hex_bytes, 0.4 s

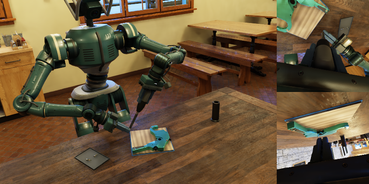R -104 653 1054, 81 59 7, -8 -1 100, 3. L -15 502 1062, -47 88 -3, -76 -42 -49, 36. Base. Camera 740, -3 39 92, 100 7 0

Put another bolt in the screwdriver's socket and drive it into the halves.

800800800800800800FFF8027FC876800800800FEF800800800
